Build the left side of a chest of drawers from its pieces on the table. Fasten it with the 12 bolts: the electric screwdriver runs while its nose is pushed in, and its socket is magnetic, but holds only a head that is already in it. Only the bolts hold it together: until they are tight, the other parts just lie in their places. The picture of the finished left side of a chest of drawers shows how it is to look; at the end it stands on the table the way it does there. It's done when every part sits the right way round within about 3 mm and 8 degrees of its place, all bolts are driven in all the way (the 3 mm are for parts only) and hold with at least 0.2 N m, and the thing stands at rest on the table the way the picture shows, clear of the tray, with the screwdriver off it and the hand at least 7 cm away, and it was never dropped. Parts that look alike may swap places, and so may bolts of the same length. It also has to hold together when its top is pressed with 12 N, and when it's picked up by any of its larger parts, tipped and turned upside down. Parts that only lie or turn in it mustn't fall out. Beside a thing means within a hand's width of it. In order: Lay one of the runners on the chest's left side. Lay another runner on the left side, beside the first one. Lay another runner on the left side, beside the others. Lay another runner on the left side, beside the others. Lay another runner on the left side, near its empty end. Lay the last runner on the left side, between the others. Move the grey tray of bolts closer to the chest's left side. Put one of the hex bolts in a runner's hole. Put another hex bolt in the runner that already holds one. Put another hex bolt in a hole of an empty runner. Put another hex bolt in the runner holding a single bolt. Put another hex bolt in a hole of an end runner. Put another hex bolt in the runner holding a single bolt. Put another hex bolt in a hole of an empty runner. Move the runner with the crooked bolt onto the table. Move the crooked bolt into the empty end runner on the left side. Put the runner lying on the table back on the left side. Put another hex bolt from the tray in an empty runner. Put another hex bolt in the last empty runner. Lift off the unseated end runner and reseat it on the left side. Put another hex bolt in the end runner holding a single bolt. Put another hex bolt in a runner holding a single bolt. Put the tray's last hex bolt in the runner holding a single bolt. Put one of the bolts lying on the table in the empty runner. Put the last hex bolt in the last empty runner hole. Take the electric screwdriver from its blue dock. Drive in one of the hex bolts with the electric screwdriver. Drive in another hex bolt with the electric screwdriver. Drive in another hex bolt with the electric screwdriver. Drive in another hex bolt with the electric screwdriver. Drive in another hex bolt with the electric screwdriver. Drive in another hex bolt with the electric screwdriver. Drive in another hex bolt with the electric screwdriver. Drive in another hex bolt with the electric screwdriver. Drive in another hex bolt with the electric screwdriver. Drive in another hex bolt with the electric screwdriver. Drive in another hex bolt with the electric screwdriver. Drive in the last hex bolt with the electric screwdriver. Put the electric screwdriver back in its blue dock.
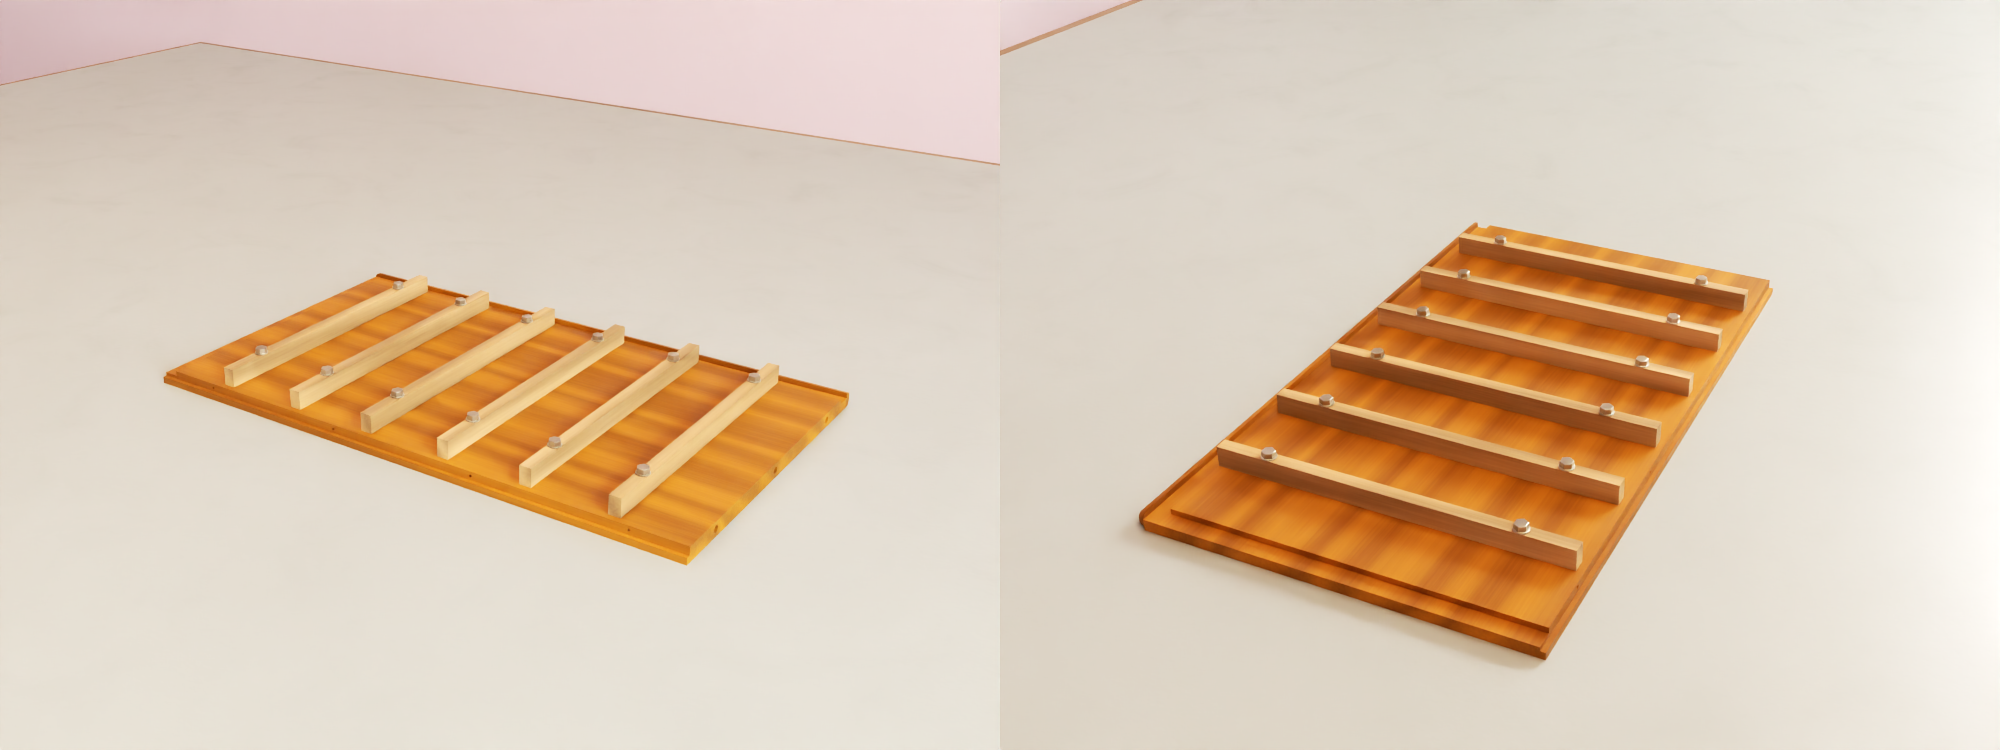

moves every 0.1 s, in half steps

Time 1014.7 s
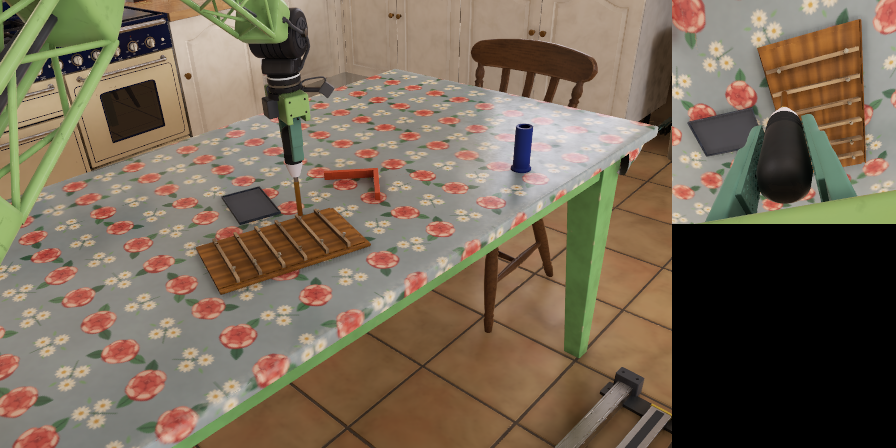C530 R469622523500600500544500410036e436510424

hold
hold
R498498498
hold
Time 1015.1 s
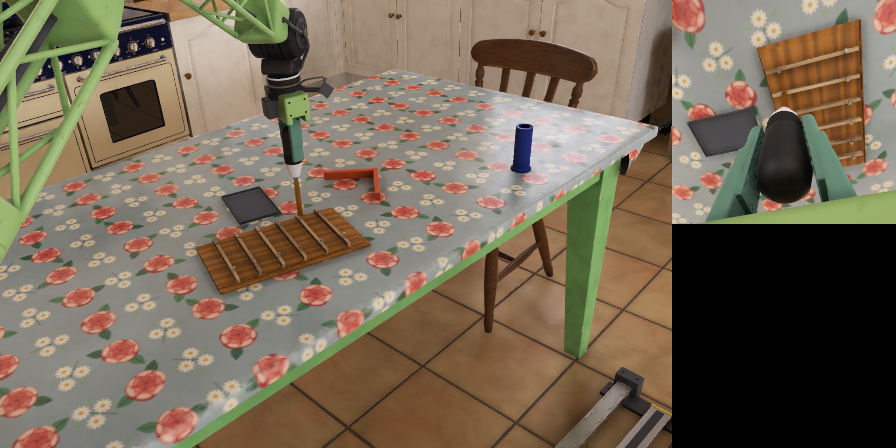C530 R469622523500600500544500410036e436509424

R496500499
hold
hold
hold
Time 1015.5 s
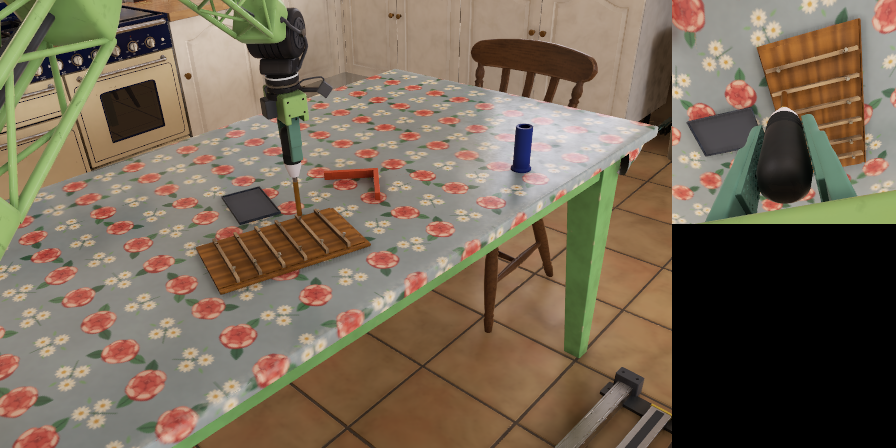C530 R469622523500600500544500410036e435509424

hold
hold
hold
hold
hold
